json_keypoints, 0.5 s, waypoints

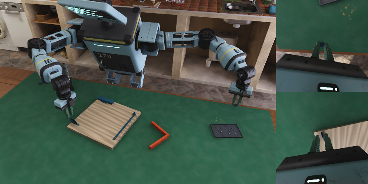R 576 -78 78, 1 0 -100, -97 22 -1, 17. L 222 807 67, 0 0 -100, -17 -99 0, 15. Base. Camera 1306 541 889, -76 -23 -60, -28 96 -1
{"right": {"points": [575.1, -77.6, 198.2, 594.0, -81.8, 78.3, 557.9, -73.5, 78.1]}, "left": {"points": [222.4, 806.9, 187.3, 219.2, 789.5, 67.3, 225.1, 824.4, 67.3]}, "base": [0.0, 0.0, 0.000]}

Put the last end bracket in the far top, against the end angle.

{"right": {"points": [575.1, -77.7, 198.3, 594.0, -81.9, 78.4, 557.8, -73.6, 78.1]}, "left": {"points": [323.2, 657.5, 197.0, 314.3, 643.9, 77.0, 331.5, 670.6, 76.9]}}
